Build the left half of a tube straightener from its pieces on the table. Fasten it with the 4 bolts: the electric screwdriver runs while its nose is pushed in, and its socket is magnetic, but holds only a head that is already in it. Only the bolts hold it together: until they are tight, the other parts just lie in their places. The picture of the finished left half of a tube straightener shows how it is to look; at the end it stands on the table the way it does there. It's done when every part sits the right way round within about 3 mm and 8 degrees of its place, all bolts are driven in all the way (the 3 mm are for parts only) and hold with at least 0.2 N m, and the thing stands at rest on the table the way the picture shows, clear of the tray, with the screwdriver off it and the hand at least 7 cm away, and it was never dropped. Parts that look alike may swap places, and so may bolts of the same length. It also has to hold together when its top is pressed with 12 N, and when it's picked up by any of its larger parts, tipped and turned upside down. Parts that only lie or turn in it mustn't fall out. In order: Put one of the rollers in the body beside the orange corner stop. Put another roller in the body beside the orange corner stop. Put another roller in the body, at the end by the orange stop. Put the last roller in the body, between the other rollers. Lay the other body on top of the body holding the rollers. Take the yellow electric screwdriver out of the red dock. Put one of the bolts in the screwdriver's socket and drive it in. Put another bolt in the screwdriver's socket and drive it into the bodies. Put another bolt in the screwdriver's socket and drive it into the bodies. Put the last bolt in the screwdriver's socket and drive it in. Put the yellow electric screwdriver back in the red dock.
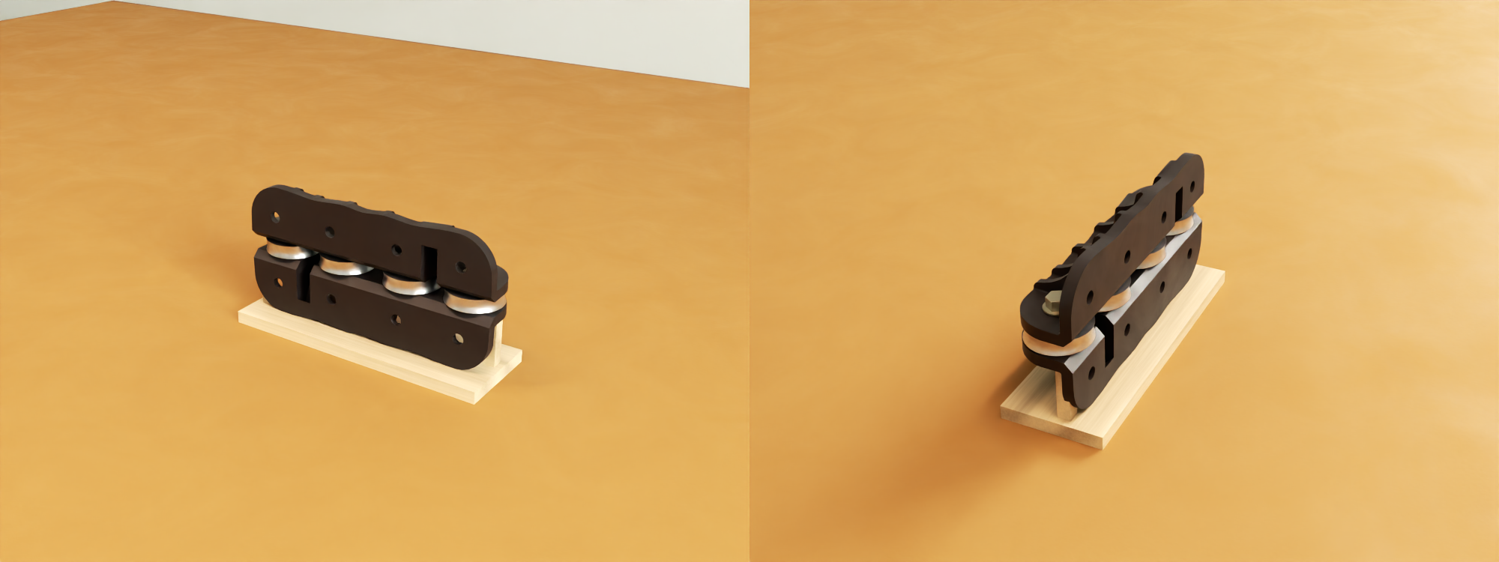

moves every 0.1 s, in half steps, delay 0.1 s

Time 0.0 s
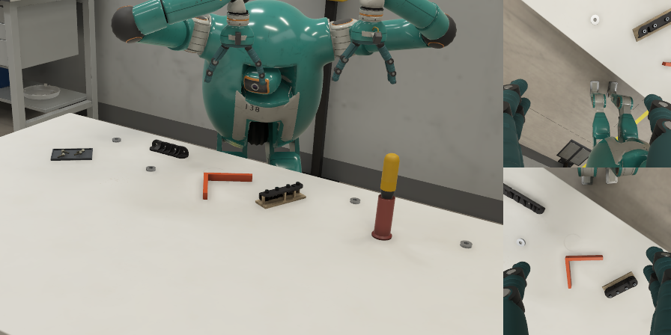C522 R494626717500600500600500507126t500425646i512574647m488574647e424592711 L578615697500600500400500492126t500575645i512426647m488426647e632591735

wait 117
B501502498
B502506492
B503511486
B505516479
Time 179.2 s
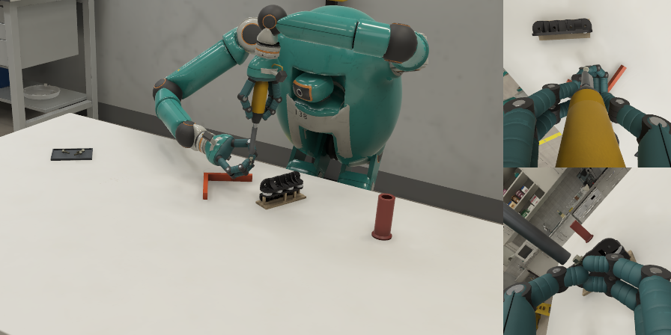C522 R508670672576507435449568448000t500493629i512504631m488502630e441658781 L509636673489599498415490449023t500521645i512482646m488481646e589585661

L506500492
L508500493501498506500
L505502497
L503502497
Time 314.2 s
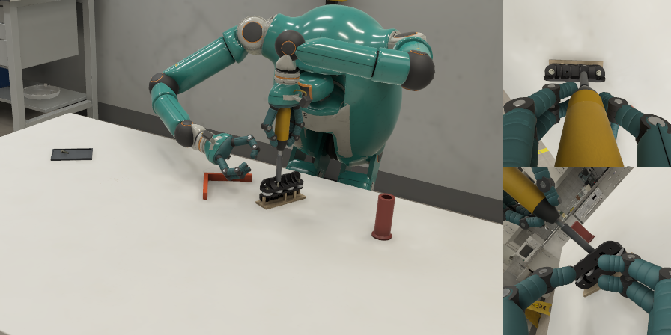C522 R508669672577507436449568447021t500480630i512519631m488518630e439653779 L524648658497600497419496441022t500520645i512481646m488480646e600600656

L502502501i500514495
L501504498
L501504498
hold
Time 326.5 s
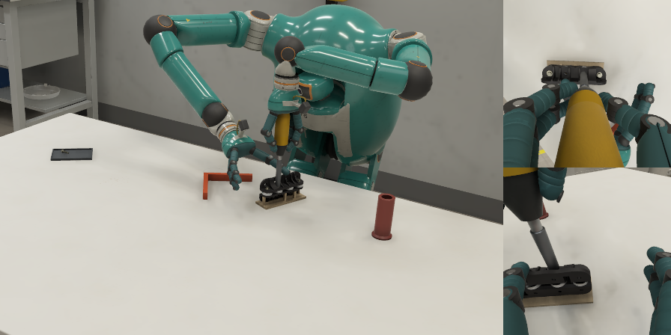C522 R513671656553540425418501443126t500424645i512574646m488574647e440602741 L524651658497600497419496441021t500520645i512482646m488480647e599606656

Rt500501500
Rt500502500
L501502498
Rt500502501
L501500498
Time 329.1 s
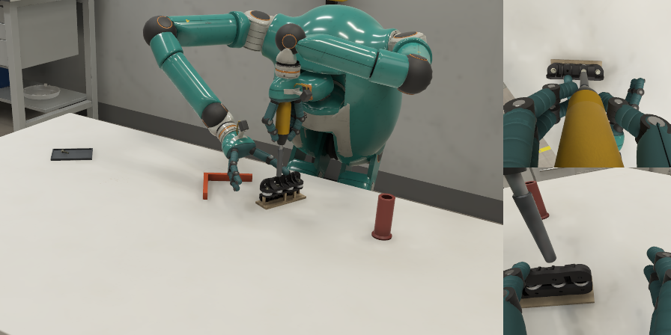C522 R513672656553540425418502443126t500425645i512574646m488574647e440603742 L524644658497600497419496441022t500520645i512482646m488480647e599602656

hold
Rt500502502
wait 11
Rt500503500
hold
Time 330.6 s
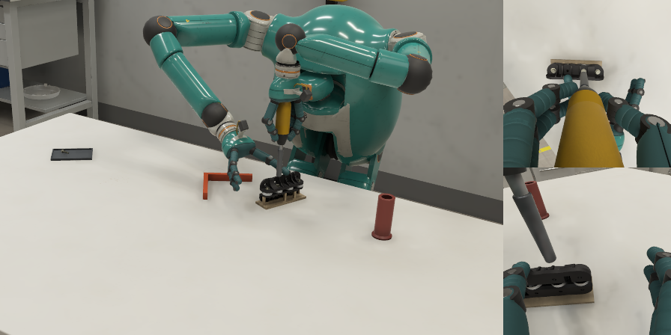C522 R513672656553540425418502443126t500425646i512574646m488574647e440603742 L524644658497600497419496441022t500520645i512482646m488480647e599602656

hold
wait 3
Rt500502502
hold
hold
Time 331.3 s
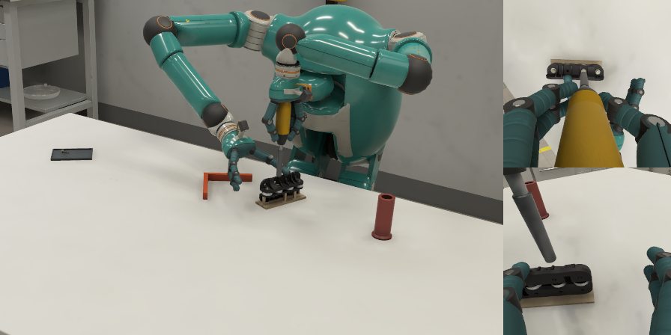C522 R513672656553540425418502443126t500425646i512574646m488574647e440603742 L524644658497600497419496441022t500520645i512482646m488480647e599602656

hold
Rt500503501
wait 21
R497506500 L500494500
R497502500t500502500 L500488500e503482500
R499490502 L497478500502500501500e504468501
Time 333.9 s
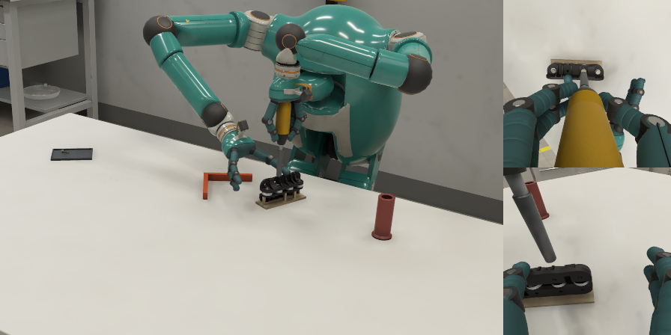C522 R513671656553541426418502443126t500425646i512574646m488574647e440602742 L524643658497600497419496441022t500520645i512482646m488480647e599600656

R499474504 L493468505503500505500
R491460511496496505500 L481454511510500513500
R482462522496492505500t500502500i500497500m500497500 L471452517518500519500
R477472522496490505500t500511500i500488500m500489500 L472462519516500518500
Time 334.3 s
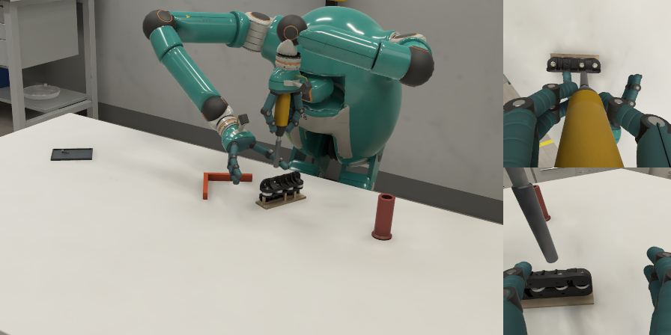C522 R512666658553541426419499441126t500427646i512574646m488574647e438597746 L521636659491600502420494441022t500520645i512482646m488480647e599597656

R475486518497488507500t500511500i500488500m500489500 L479476514511500514500
R476494517497486507500t500510500i500489500m500490500 L485486509511500512500
R476496517495486506500t500507500i500489500m500490500 L487486507510500510500i500513496
R476498517495486506500t500505500i500488500m500490500 L487486510510500510500
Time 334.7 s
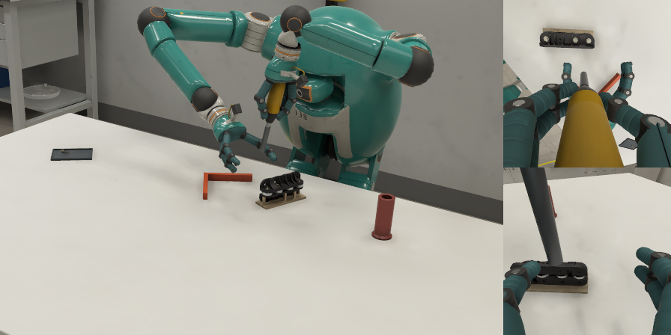C522 R507663662558542430425494434104t500439646i512560647m488561647e433602756 L517631662480597511420491440022t500520645i512482646m488480647e599598656

R472498516495488509500t500505500i500488500m500490500e479578560 L487486510508500509500
R466498514495486509500t500505499i500488498m500490499e485586560 L491490505507500508500i500513495
R463500514494484511500t500507499i500488493m500490498 L493492505503500505500
R465504515492480509500t500508500i500487488m500489493 L497500503503500503500
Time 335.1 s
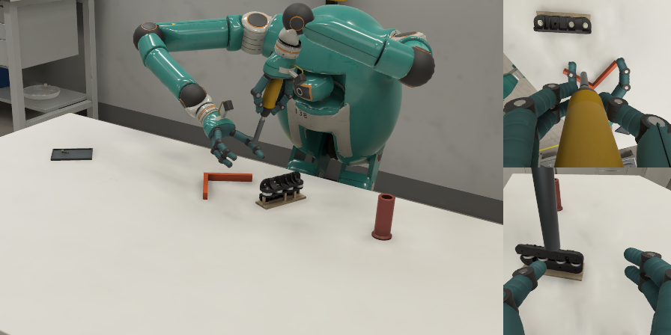C522 R500663665562543435433486427084t500446646i512545646m488548647e429618768 L514629664474595516421489440022t500520645i512482647m488480647e600598656

R464496512491482508500t500508499i500488486m500487487 L495490503503500505500
R467500515494482508500t500509496i500489490m500488486 L496494502505500504500
R450500521490472515500t500509492i500490495m500489490 L496494502503500503500
R421500531487458523500t500509489i500491499m500490496 L499496502
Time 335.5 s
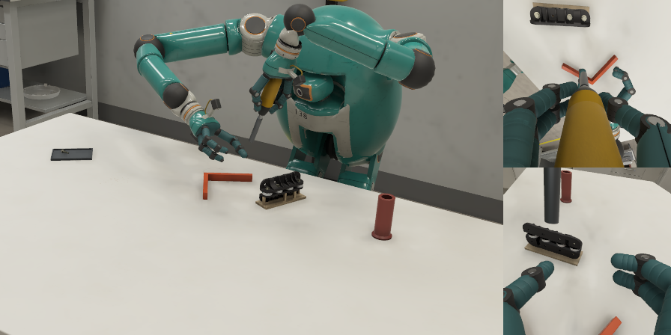C522 R492662669568545442446477419057t500457643i512529631m488532633e429625774 L513628665471594519421488439022t500520645i512482647m488480647e600599656

R405502541483450527500t500512488i500488500m500490499
R404504546482446529500t500510492i500495500m500488500e500498500
R404508546482446529500t500508496i500495500m500495500
R404510543482446529500t500506499i500496500m500494500
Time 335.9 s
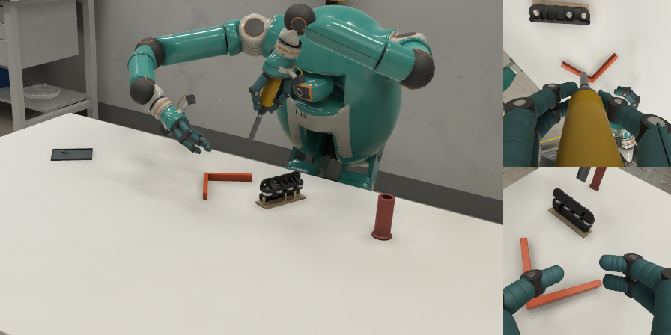C522 R472663678576553462484459410032t500470630i512519631m488520631e429625775 L513627665471594519421488439022t500520645i512482647m488480647e600599656

R402512542482446529500t500505500
R400512540483446530500t500508500e505482463
R399510542482446532500
R397506545481444533500t500506500e505470463
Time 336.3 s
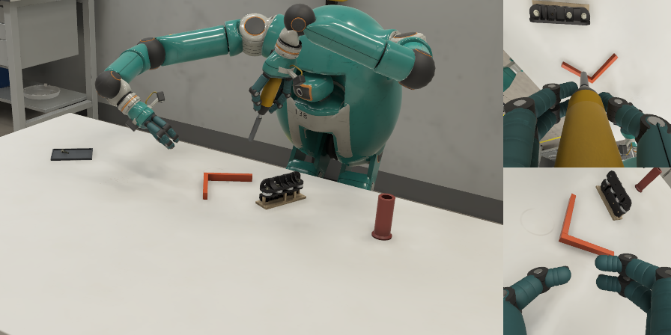C522 R451666688574565484528448419021t500478630i512515631m488516631e430623768 L513628665471594519421488439022t500520645i512482647m488480647e600599656

R398506546482444535500t500504500
R404504543482444535500t500502498i500498499m500497499
R406508543484446533500t500505496i500495497m500495497
R404508543482446532500t500501500i500501500m500500499
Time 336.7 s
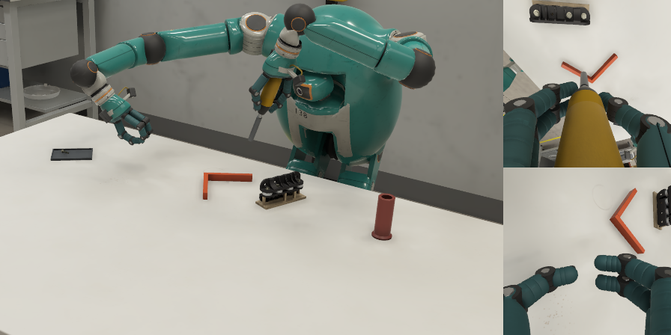C522 R429667698561580501568449447015t500482629i512514630m488515631e431618763 L513628665471594519421488439022t500520645i512482647m488480647e600599656

R402506544482446532500i500502501m500502501
R404502546484446533500
R400500548484446533500e492472517
R400504550482446532500
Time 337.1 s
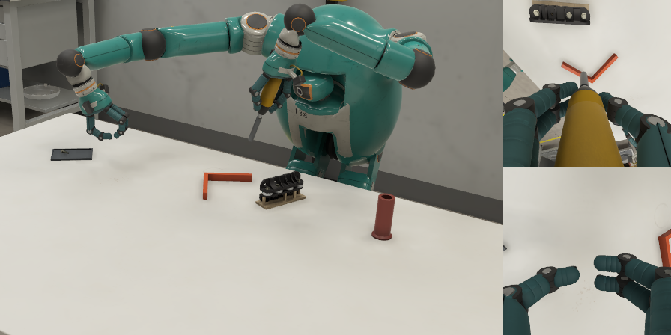C522 R408669708540591509591462485015t500483630i512515631m488515631e430613763 L513627665471594519421488439022t500520645i512482647m488480647e600599656

R404512549480448531500
R410516545480448531500
R419532543483450530500
R427544539485454529500
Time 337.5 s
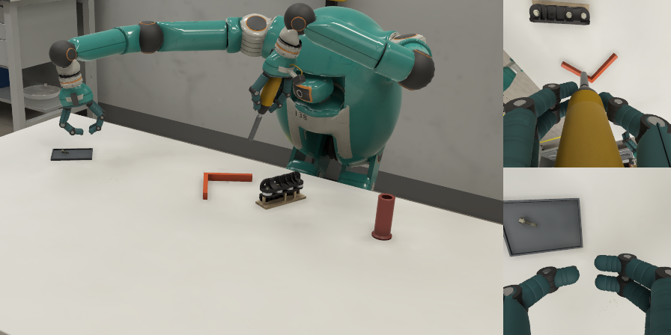C522 R386673720512599506594486530015t500483630i512515631m488515631e427612773 L513627665471594519421488439022t500520645i512482647m488480647e600599656

R443548529488462521500
R462544518491474514500
R480534509494486508500
R490522502
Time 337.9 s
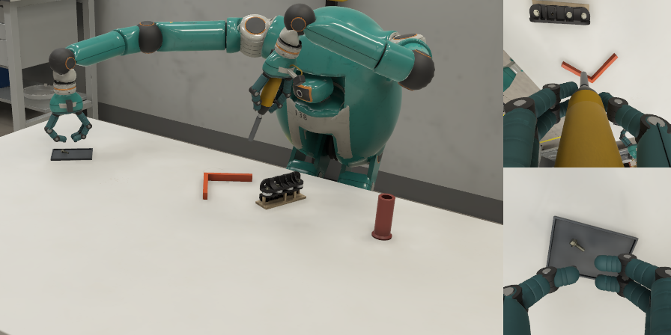C522 R377682724501600501587499549015t500483630i512515631m488515631e427615778 L513627665471594519421488439022t500520645i512482647m488480647e600599656

R497512497
hold
hold
hold
